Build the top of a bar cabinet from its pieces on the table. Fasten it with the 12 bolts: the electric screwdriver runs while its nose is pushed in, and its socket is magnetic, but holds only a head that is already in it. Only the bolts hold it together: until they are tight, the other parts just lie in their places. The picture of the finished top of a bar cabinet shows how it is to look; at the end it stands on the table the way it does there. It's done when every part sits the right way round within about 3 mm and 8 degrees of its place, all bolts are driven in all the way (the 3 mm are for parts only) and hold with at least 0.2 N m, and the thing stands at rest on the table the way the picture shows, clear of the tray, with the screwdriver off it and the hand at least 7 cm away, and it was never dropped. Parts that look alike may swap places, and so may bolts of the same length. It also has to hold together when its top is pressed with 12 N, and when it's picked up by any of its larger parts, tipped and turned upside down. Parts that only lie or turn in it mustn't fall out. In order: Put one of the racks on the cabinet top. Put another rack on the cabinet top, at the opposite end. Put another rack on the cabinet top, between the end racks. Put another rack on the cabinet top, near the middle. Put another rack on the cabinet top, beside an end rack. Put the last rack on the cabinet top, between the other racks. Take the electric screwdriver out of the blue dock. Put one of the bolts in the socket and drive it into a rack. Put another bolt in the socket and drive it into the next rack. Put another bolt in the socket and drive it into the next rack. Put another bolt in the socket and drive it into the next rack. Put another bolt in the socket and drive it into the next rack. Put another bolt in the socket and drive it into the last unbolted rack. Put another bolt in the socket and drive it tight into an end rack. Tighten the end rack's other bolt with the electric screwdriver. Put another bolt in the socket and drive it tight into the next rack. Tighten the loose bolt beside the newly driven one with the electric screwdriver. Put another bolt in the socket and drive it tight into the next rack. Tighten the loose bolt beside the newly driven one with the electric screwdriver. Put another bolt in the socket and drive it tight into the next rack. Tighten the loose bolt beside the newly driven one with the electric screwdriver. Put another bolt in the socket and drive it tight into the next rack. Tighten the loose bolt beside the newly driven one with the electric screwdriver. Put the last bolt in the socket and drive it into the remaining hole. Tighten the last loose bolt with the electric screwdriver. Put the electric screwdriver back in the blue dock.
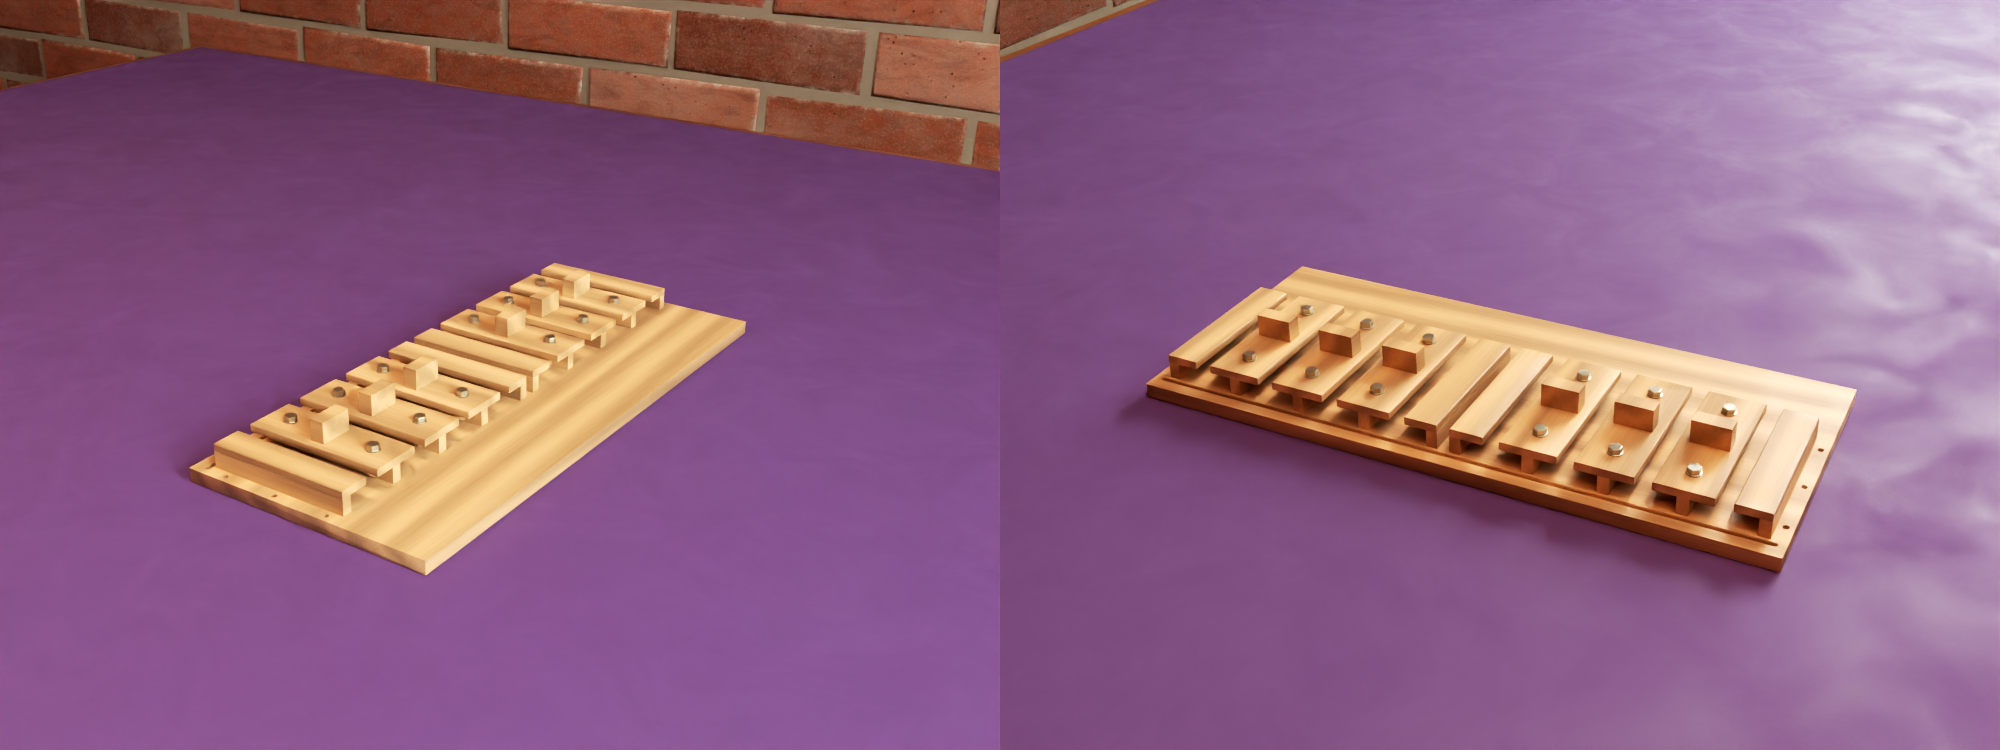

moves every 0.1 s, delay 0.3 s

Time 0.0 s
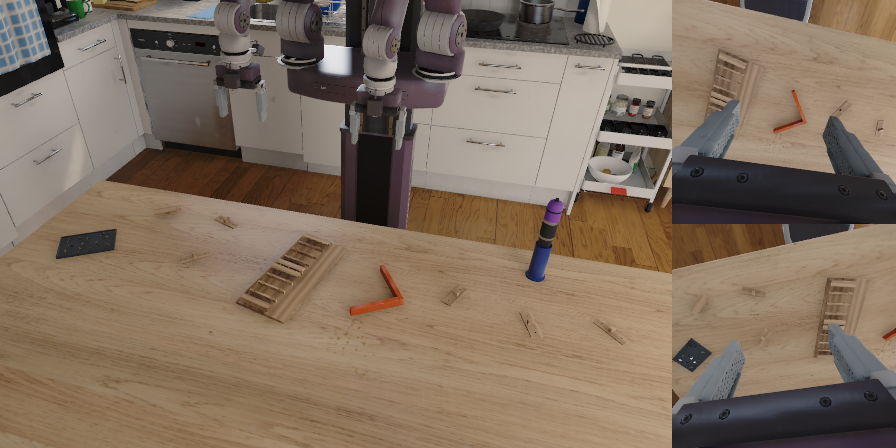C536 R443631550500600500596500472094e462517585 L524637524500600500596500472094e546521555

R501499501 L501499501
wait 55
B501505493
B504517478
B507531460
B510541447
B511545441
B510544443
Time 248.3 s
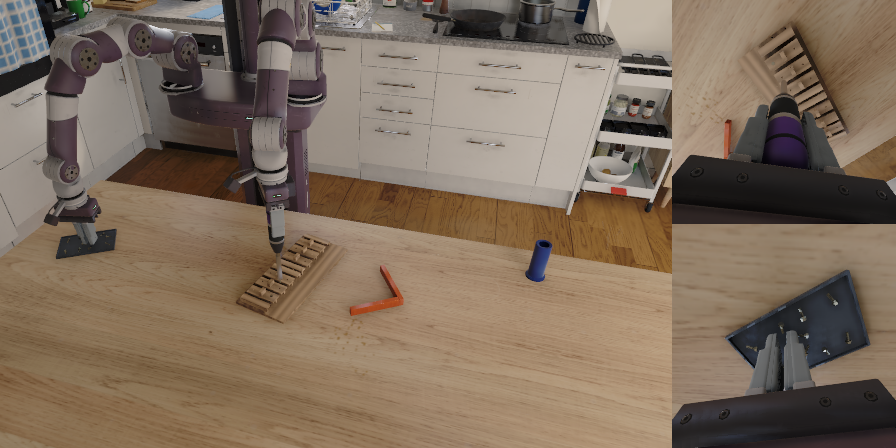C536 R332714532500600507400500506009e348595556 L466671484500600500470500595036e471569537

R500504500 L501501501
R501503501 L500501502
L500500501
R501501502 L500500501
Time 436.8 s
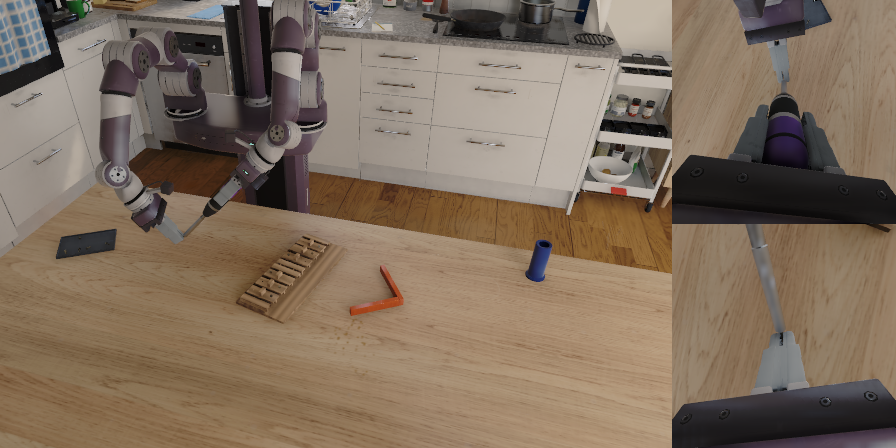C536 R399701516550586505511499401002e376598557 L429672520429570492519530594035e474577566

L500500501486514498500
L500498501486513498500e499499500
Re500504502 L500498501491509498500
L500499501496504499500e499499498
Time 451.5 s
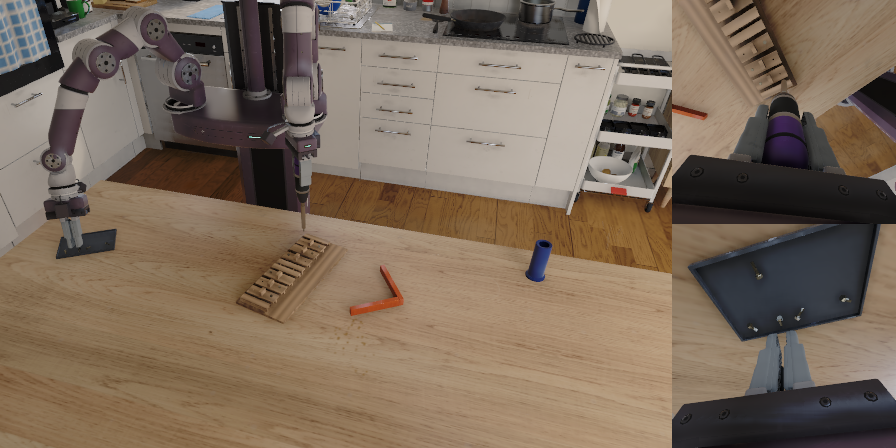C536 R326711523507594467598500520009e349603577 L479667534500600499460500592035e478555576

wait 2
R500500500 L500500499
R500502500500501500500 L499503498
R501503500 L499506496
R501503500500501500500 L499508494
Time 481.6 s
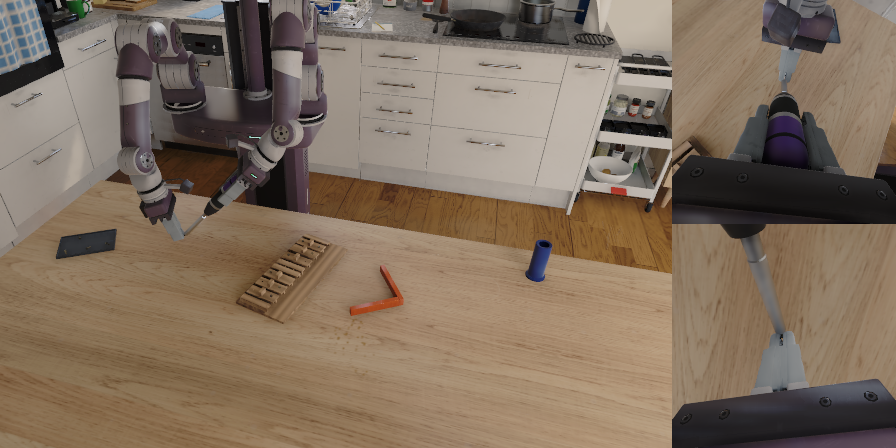C536 R400699516524597502511500401002e385588557 L430671519430570491488500599035e474570559

R499497503
R498496502
R498497501
R500498500 L499499500496503499500
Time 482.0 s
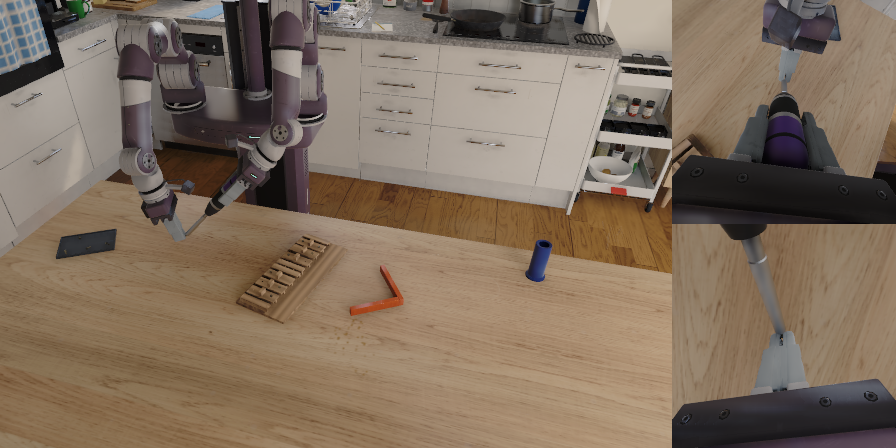C536 R400700516525597502511499401002e385588557 L430671519430571492489500599035e474570559

R501498500 L499500500490509498500
R502498501 L500500501487513498500
L500500501486514498500
L500499501486514498500
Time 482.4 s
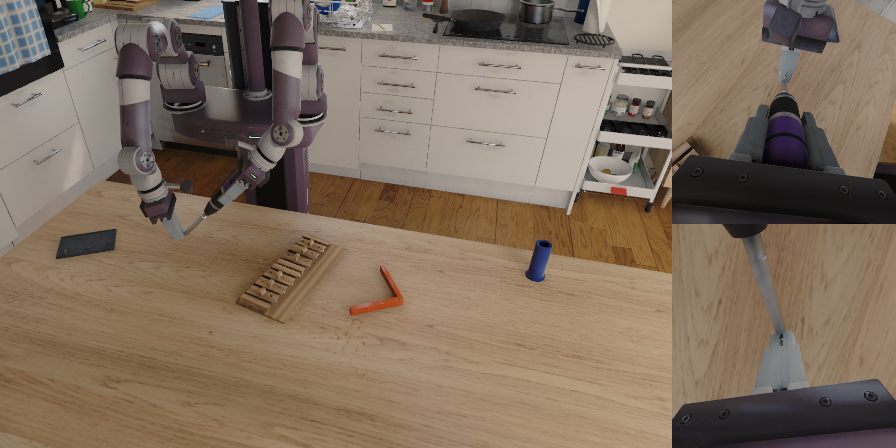C536 R399699516525597502511499401002e385588557 L430671519429570492493504600035e474571559

L499499501486514499500
L499498500486514499500
L499498501485513499500
L499498501486514499500
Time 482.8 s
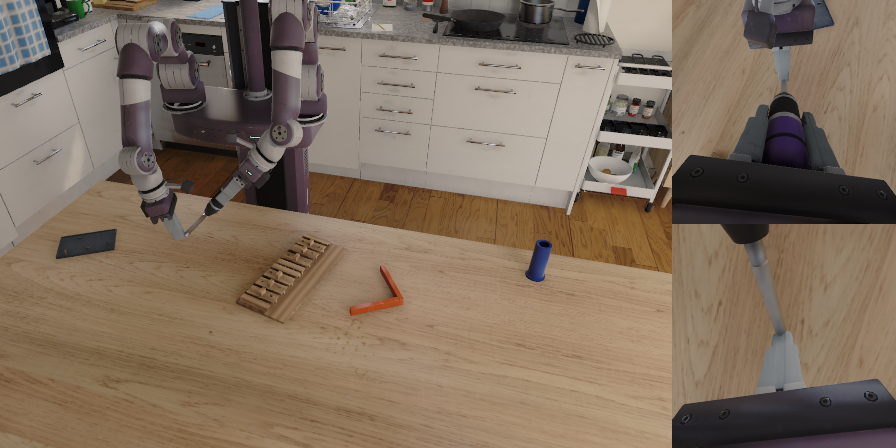C536 R400699516525597502511499401000e385588557 L430671519430571492513524596035e474571560

L499499501486514499500
L499499501486514499500
L499499501486514498500
L499499501490510499500
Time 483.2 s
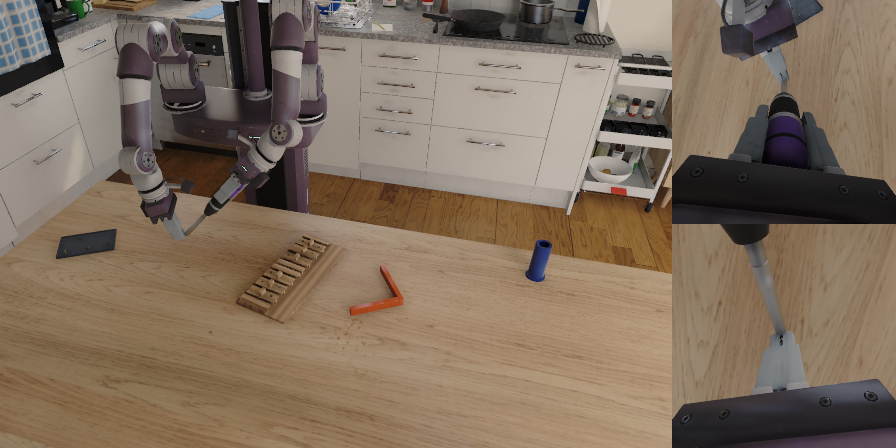C536 R400699516525597502511499401000e385588557 L430671519430571492533542585035e474572561

L500499501495505500500
hold
hold
L499498501
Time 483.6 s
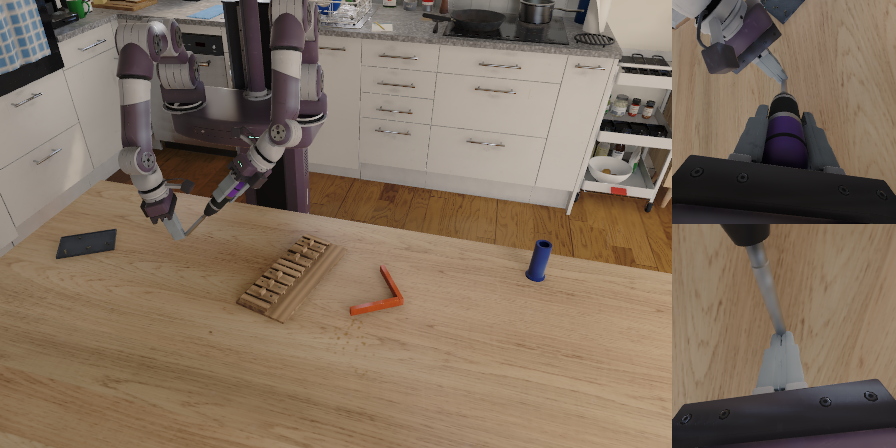C536 R400699516525597502511499401001e385588557 L430671519430571492547554570035e474573562

hold
hold
hold
R500500501500500500515
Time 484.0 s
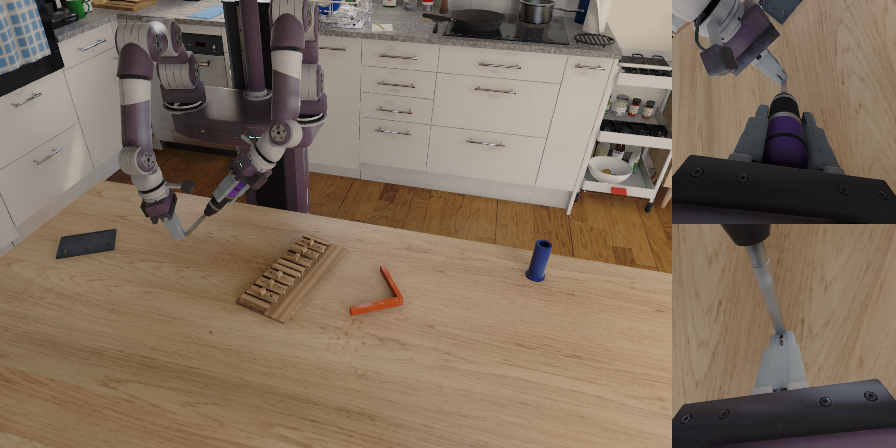C536 R400699516525597502511499401002e385588557 L430671519430571492547554570035e474573562

R500500501500500500509
hold
hold
hold
R496502501499499500500
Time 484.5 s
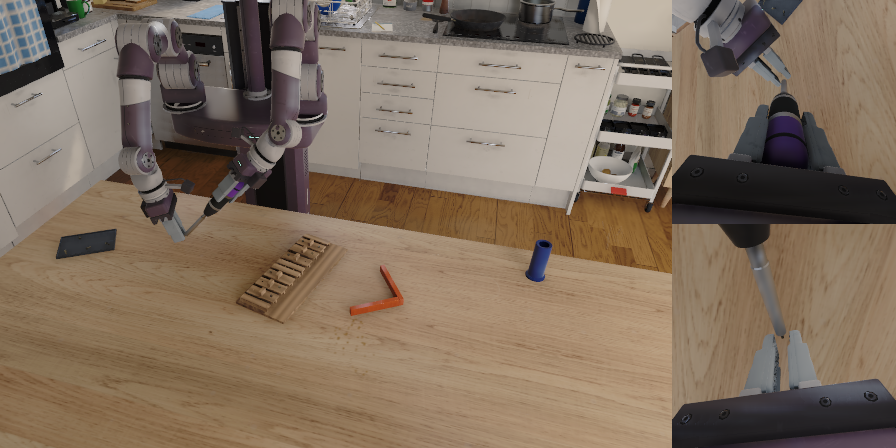C536 R400699516525597502511499401011e385588557 L429671519430571492547554570035e474573562

R491505501499497500500
R480508500496491500500 L502497502501499499500
R470509500493483501503 L505496502503497498500
R459506502488472501500 L508495503504496497500
R452502503485464502495 L511495503506494496500
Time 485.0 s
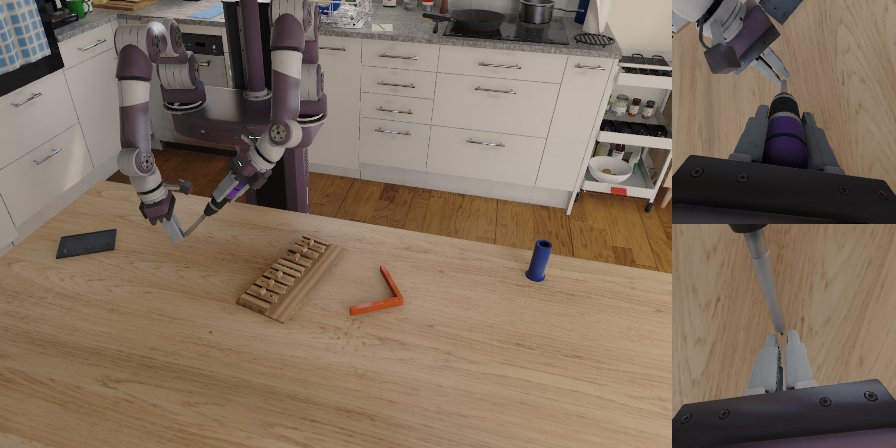C536 R397701516525597502514498401011e383590556 L430671519430571492547554570035e474572562

R449499502483460503500 L515493504508492494500
R449498501483458505500 L519492504509490492500
R450498502483457507500 L521491504510488491500
R451498503483458508500 L521491503510487490500
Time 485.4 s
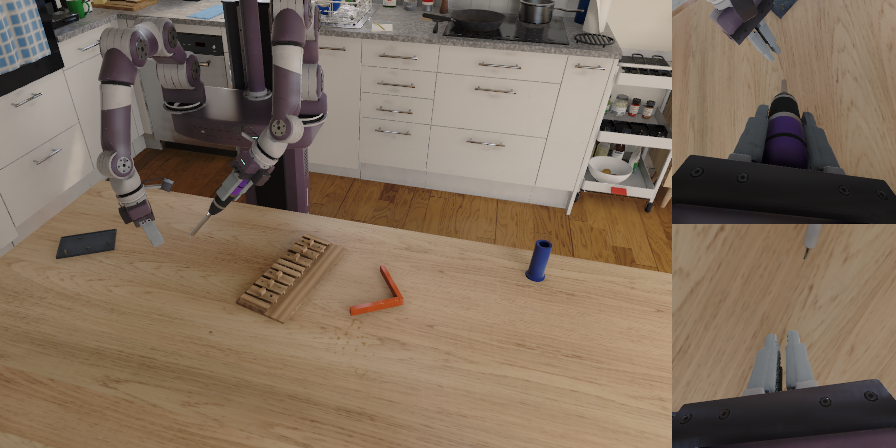C536 R379703516524597495554482418008e371591559 L434670520435575493544546577035e475569564

R451498504484458508500 L521491503510487490500
R450498505484458509500 L521492503509486490500
R449499505484458511500 L521493504508486490500
R450500506484459512500 L520494504508486490500
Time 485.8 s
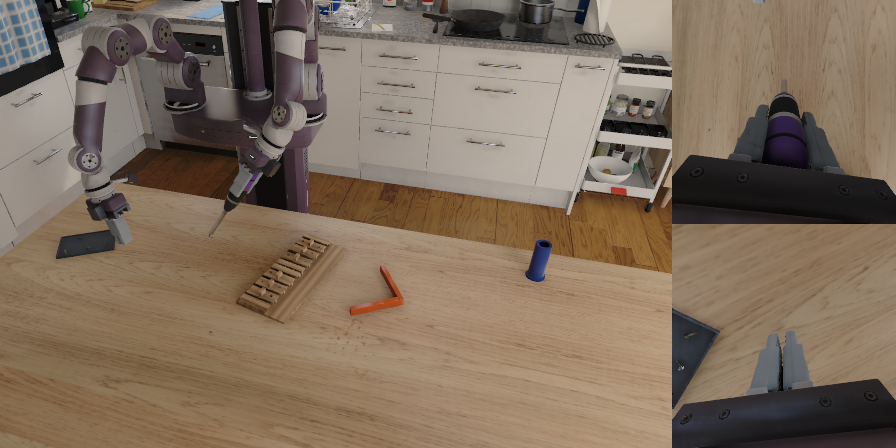C536 R358703517522596484592474470008e360592565 L442667521447585494535528589035e476563568

R452503507486465511500 L520495504508486490500
R456506506489472509500 L520495504507485490500
R462512505493482507500 L519496504506485490500
R469516504497491504500 L519496504505485490500
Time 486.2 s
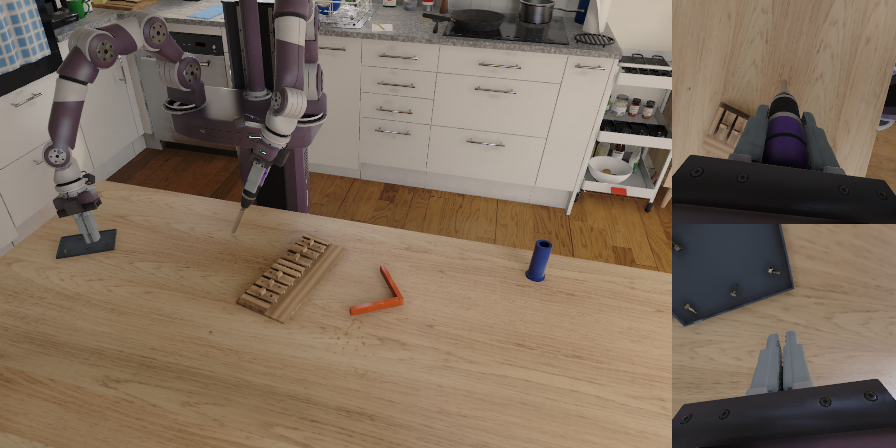C536 R337703519520595475594489533008e349596571 L451664522461592496519513597035e476559570

R478515503499497502500 L519497504505485490500
R486511502 L520497504505484489500
R493505501 L520498504504484489500
L520499504503485490500
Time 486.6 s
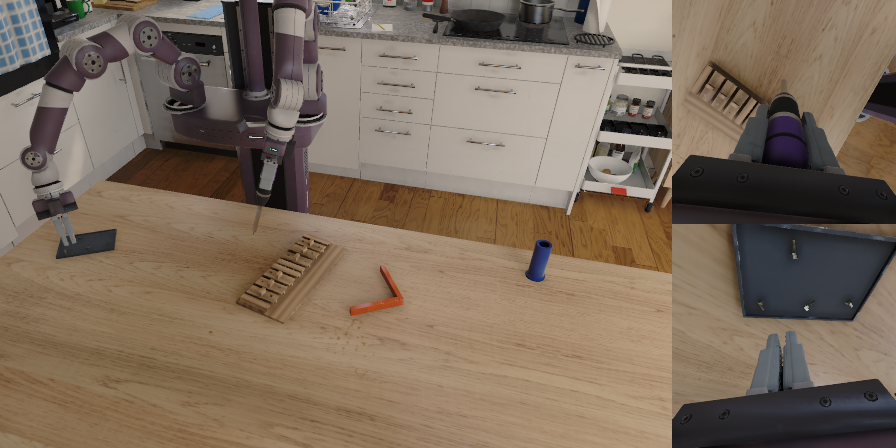C536 R322709521519594472584499554008e341605573 L459663524476597497498503600035e476556572

R500499501 L519501504502487491500
L518504504502489492500
L515505504501492494500
R501499500 L513505503500494496500
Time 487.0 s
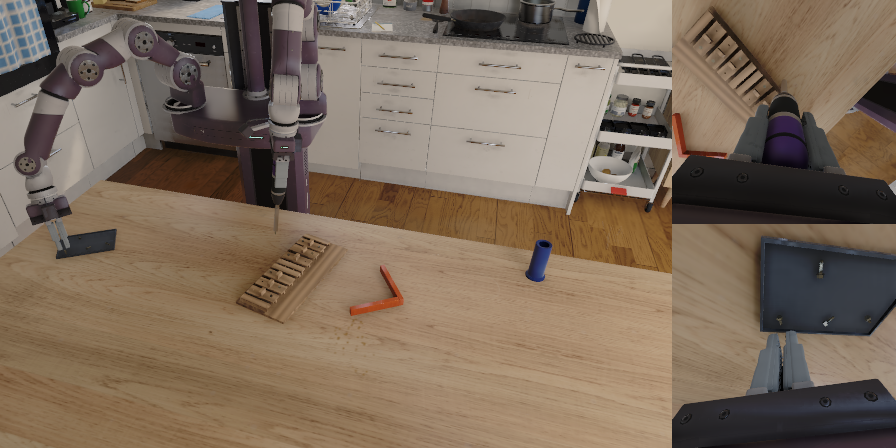C536 R319711521519594471584500554008e340606573 L467663525491600499476499597035e476555573

L510505502
L507504502
L504502502
hold
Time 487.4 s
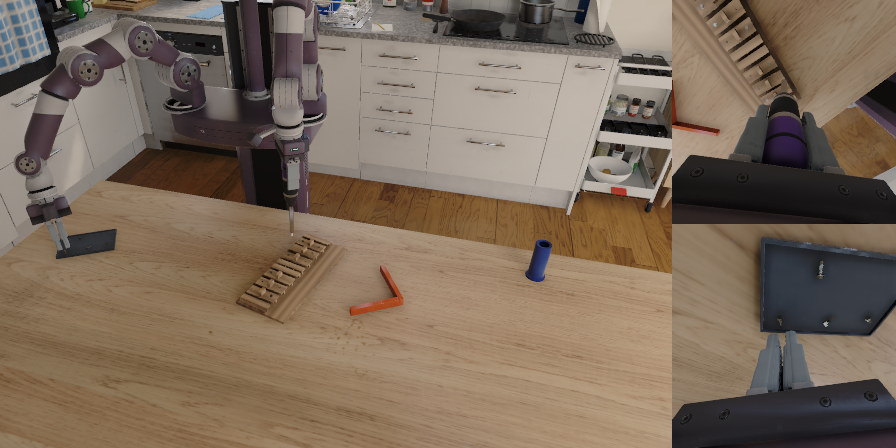C536 R319711521519594471584500554008e340606573 L473666526499600499465500594035e476556572

hold
hold
hold
hold
